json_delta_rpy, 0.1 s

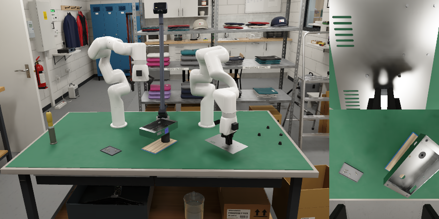R 337 -97 352, 17 -1 -98, 1 100 -1, 89. L 541 424 99, -4 4 -100, -63 77 6, 8. Camera 2058 201 797, -94 -8 -32, -8 100 -3

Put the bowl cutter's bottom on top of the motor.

{"right": {"position": {"x": -11.4, "y": 5.5, "z": -12.9}, "rotation": {"roll": -0.2, "pitch": -4.2, "yaw": 0.4}}, "left": {"position": {"x": -4.2, "y": -9.1, "z": 15.8}, "rotation": {"roll": 0.2, "pitch": -0.5, "yaw": 3.9}, "grip": 0.00}}
